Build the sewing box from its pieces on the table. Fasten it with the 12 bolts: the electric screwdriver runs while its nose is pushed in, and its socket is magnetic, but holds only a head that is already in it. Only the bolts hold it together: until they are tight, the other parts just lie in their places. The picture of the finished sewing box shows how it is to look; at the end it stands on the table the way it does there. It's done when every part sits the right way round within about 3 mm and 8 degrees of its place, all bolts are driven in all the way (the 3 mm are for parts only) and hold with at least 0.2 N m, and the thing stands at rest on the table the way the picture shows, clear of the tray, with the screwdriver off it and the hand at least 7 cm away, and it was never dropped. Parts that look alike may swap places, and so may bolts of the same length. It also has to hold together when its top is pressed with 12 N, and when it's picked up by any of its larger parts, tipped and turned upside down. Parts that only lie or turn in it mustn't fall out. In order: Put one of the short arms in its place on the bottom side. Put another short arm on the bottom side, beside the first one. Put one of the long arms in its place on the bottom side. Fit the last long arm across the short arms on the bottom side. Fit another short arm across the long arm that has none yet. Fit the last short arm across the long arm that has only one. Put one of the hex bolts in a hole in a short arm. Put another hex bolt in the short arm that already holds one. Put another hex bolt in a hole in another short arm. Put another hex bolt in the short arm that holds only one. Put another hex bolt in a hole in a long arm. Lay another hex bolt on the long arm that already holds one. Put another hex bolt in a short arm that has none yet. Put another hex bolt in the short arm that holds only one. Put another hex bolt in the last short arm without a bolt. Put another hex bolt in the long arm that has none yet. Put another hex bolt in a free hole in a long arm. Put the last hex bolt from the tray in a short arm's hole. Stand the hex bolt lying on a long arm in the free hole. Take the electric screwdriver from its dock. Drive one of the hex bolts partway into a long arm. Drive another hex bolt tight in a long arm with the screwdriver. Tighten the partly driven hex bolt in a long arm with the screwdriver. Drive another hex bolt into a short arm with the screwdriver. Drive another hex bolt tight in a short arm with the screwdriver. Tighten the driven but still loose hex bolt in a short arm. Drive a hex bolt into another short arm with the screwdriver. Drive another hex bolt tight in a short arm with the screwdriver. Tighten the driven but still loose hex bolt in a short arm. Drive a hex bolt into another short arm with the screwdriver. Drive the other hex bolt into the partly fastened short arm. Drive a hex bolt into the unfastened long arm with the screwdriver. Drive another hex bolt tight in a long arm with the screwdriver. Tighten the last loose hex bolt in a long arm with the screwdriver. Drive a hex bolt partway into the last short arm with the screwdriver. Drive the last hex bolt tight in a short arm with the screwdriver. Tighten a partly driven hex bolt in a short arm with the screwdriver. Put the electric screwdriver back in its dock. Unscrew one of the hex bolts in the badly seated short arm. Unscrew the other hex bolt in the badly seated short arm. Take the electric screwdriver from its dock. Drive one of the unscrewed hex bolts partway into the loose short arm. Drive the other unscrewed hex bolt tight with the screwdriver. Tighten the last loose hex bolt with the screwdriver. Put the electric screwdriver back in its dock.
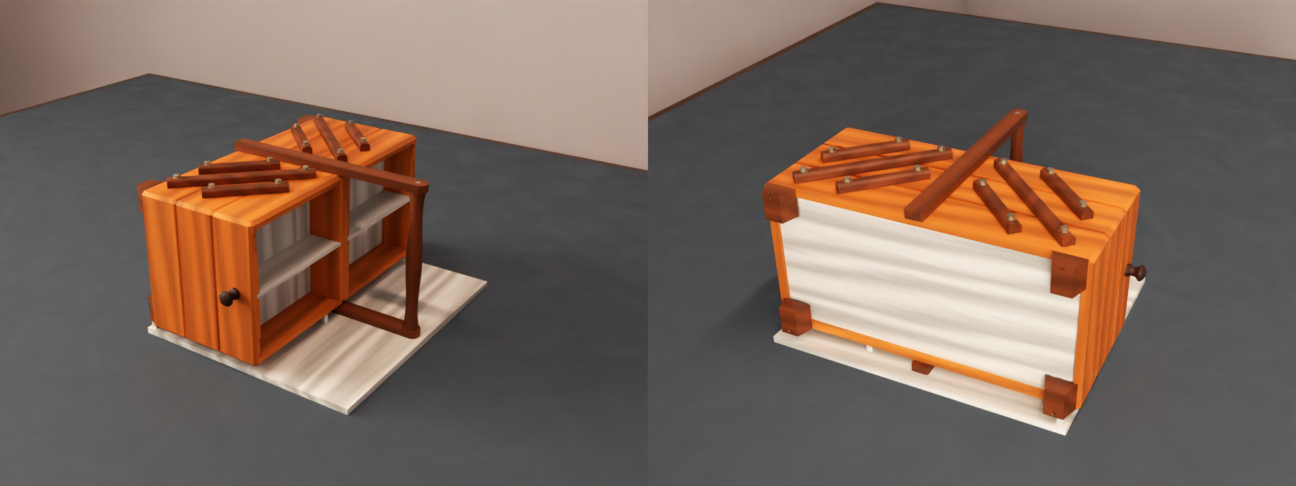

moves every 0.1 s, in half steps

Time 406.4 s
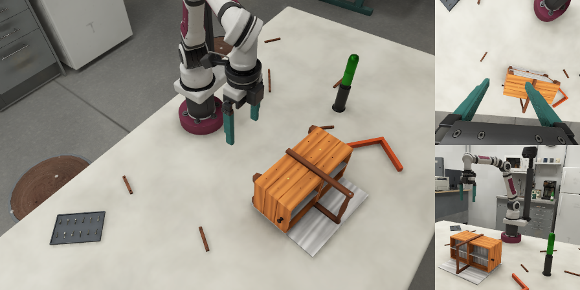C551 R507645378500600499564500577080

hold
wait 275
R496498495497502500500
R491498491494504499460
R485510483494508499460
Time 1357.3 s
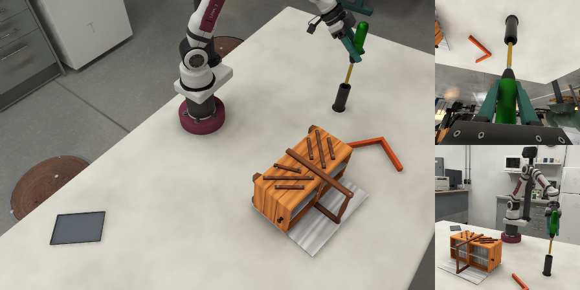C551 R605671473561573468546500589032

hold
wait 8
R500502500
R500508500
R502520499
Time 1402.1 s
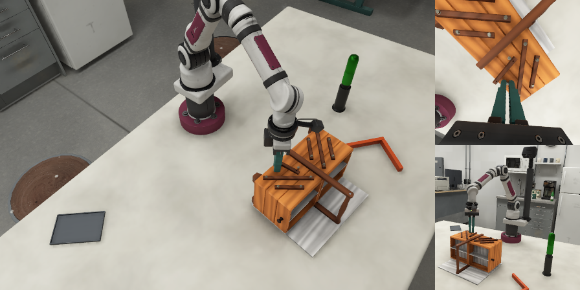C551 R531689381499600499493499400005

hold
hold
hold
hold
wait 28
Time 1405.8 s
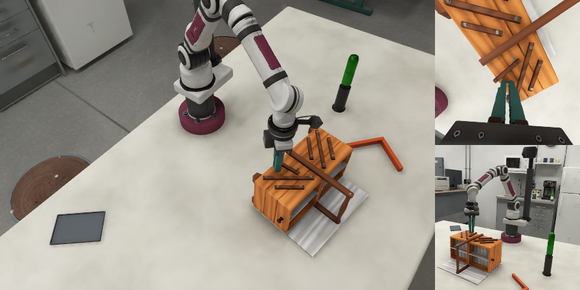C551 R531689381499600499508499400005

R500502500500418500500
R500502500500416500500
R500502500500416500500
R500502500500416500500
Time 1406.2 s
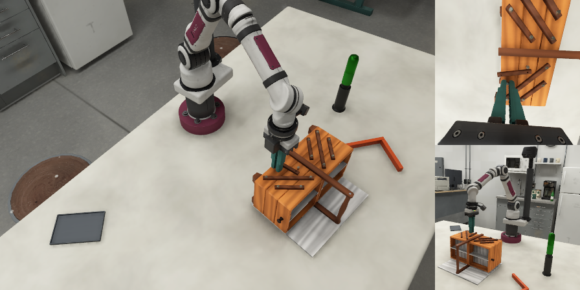C551 R531689382499600499564499423005

R500500500500416500500
R500500500500418500500
R500500500500418500500
R502500499500416500500
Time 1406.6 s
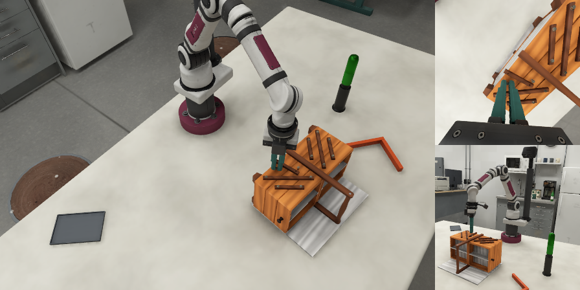C551 R531689382500600498597500475005

R502500499500416500500
R502502499500416500500
R502502499500416500500
R502502499500416500500
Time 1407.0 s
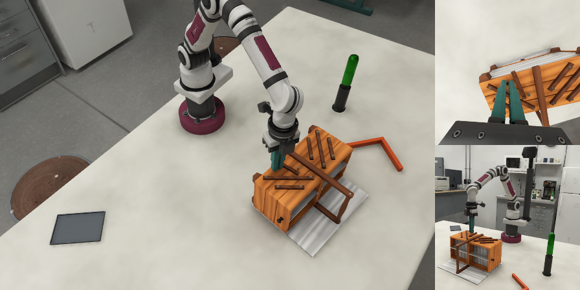C551 R530689382500600499590500544005

R502502499499416498500
R500500500499416498500
R500500500499416498500
R500500497500416500500
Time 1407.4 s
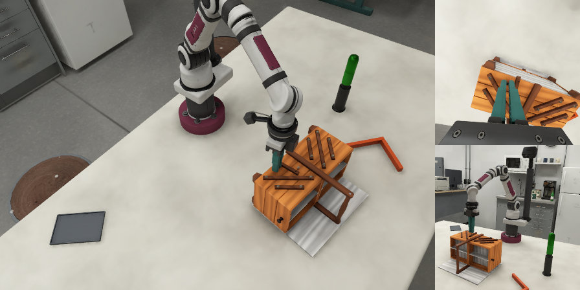C551 R530689382501600500547500588005

R500500497500416500500
R502500499497416500500
R502502499497418500500
R502502499500416500500
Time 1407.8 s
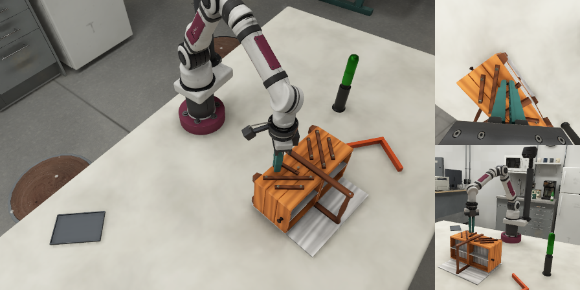C551 R530689382500600500495500600005

R502502499500416500500
R502502499499416498500
R502502499499416498500
R502502499499416498500
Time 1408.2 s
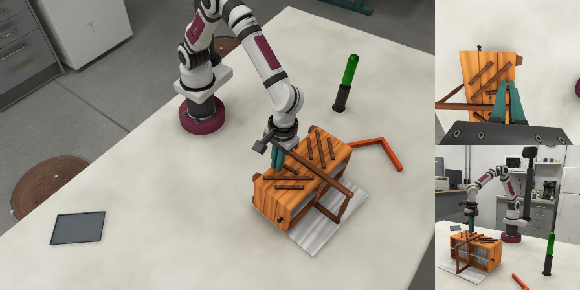C551 R530689381500600500431500573005

R502502499499416498500
R503502500500416500500
R503502500500416500500
R503502500500430497500
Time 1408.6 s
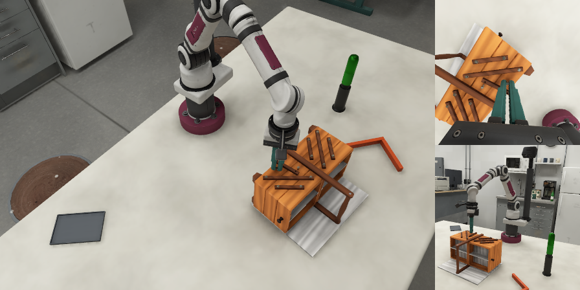C551 R530689381499600500402499520005

R500502500500462497500
hold
hold
R501502502500500500500
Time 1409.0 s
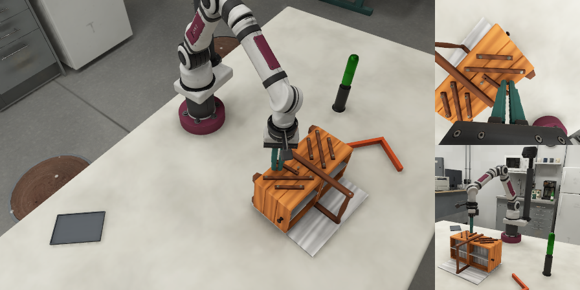C551 R530689381500600501400500509005

hold
hold
hold
hold
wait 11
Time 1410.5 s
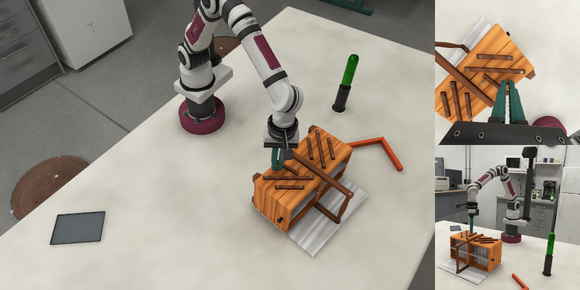C551 R530689381500600500400500509005

hold
hold
hold
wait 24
R500502500500500500514
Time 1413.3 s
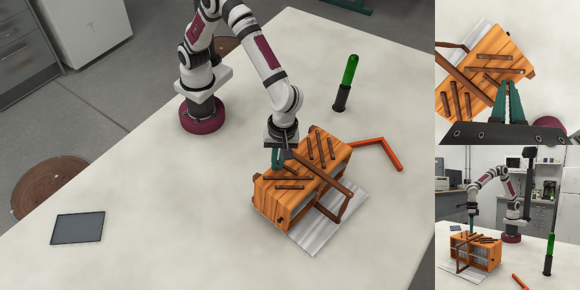C551 R530689381500600500400500509005

R500502500500500500506
hold
hold
hold
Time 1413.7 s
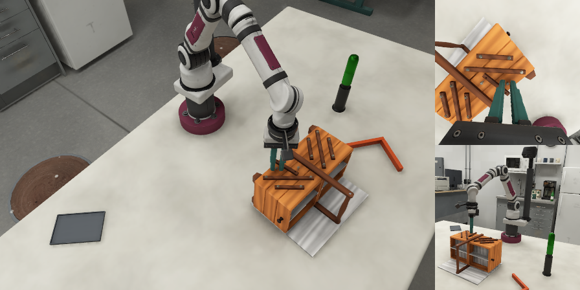C551 R530689381500600500400500508011

hold
hold
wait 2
R500500500500502500500
R500500500500522500500
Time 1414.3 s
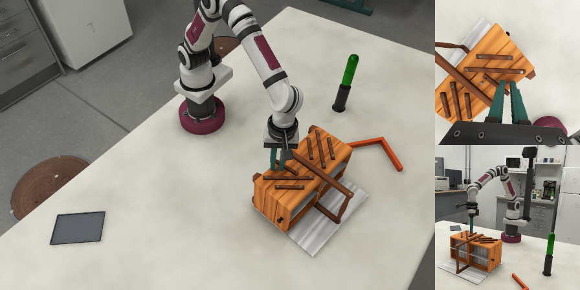C551 R530689381500600500401500511011

R500500500500554500500
R500500500500576500500
R501500502500582500500
R501502502500584500500
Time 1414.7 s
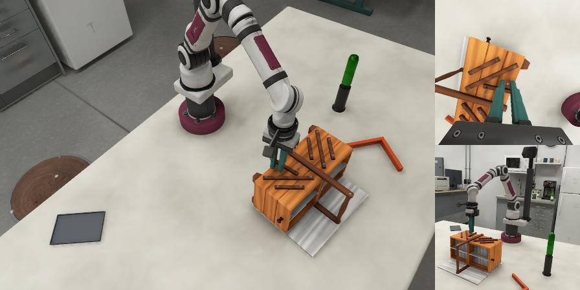C551 R530689381500600500421500562011

R498502501500584500500
R499500498500584500500
R500498497500584500500
R502500499500582500500
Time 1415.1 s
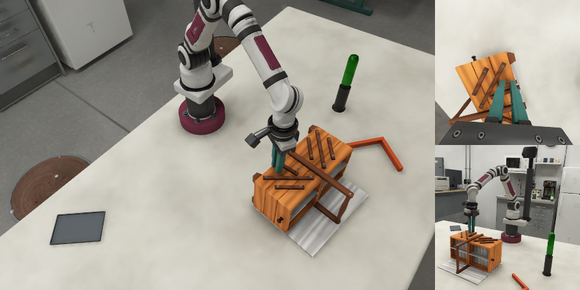C551 R530689382501600500472501596011

R501500502500582500500
R500500500502582499500
R500500500502584499500
R500500500500584500500
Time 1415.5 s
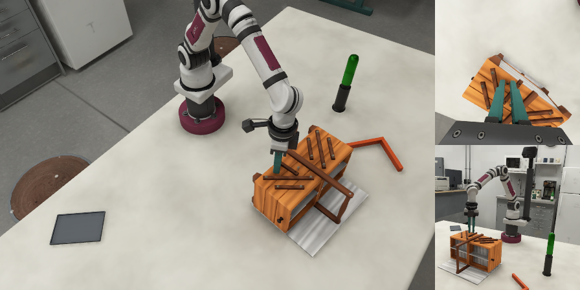C551 R530689382501600499533500594011

R500498500500582500500
R500498500500582500500
R501500502500584500500
R500500503500584500500
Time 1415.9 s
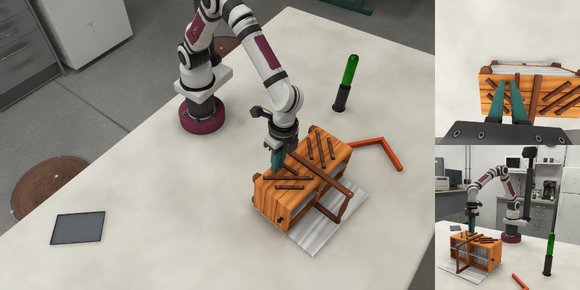C551 R530689382500600498582501557011

R498500501502582499500
R499502498502584499500
R500502500500584500500
R500500500500582500500
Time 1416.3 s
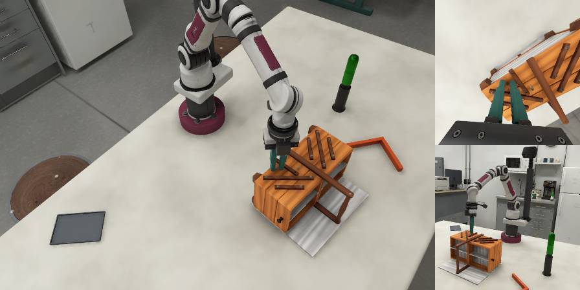C551 R531690382500600498600500499011

R500498500500582500500
R500500500500584500500
R500500500500584500500
R500500500500582500500
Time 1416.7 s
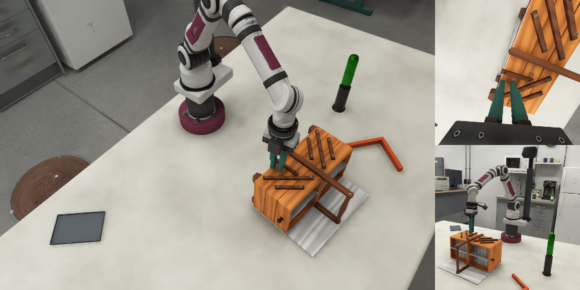C551 R531689382499600499581500441011

R500500500500582500500
R500500500500584500500
R500500500500584500500
R500500500500582500500
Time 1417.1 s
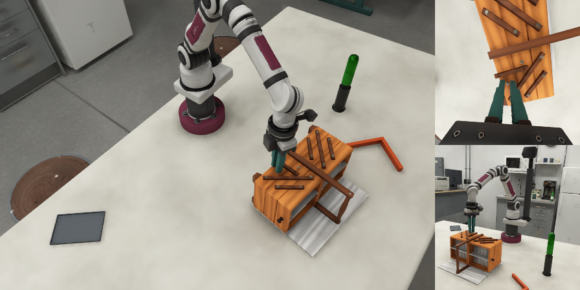C551 R531689382499600499531500405011

R500500500500582500500
R500500500499582498500
R498500501499584498500
R498498501500584500500
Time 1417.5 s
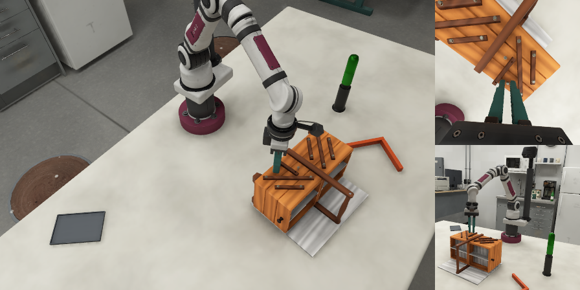C551 R530689381499600500470499405011

R500498500500582500500
R502500499500582500500
R500502500500582500500
R498502501500562500500
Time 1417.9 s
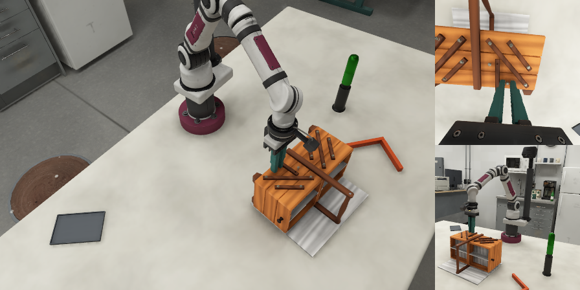C551 R530689381499600500426500433011

R498500501500530500500
hold
hold
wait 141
R500500497
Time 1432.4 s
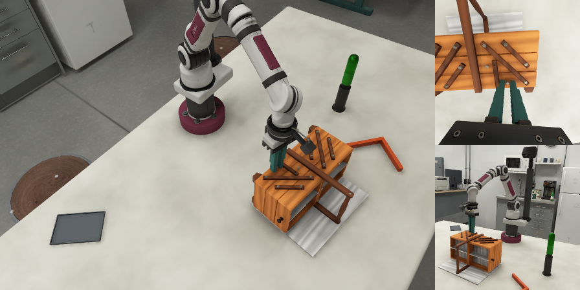C551 R530689381499600500418500443011

hold
R502498499
hold
hold
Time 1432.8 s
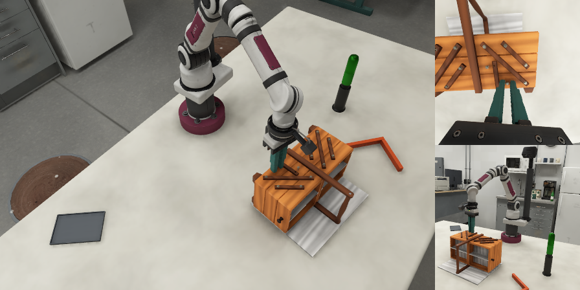C551 R530689381499600500418500443011

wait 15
R501500502
hold
hold
hold
hold
hold
R500500500500500500495
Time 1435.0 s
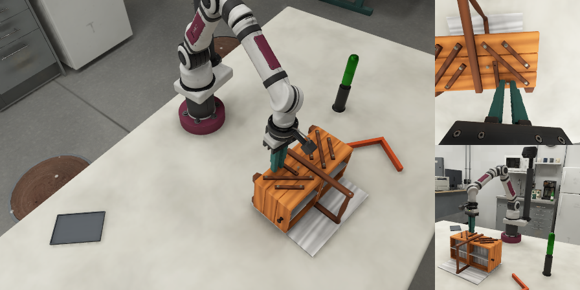C551 R530689381499600500418500443011

hold
hold
R500500500500500500497
hold
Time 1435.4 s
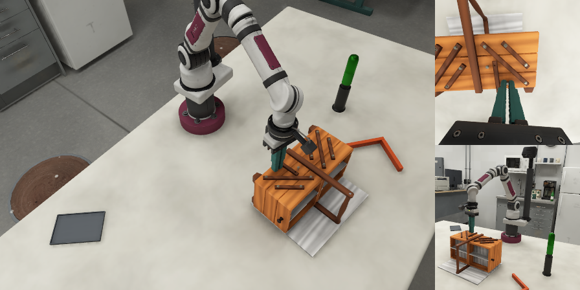C551 R530689381499600500418499443005

hold
R500500500500500500505
hold
hold
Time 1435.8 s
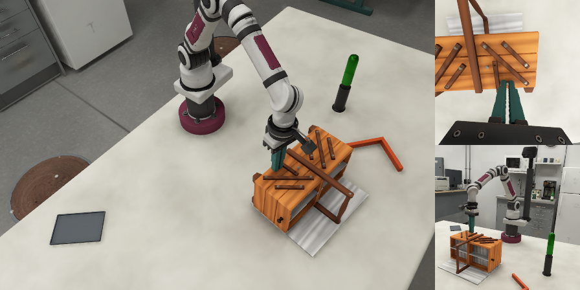C551 R530689381499600500418499443005

hold
hold
hold
hold
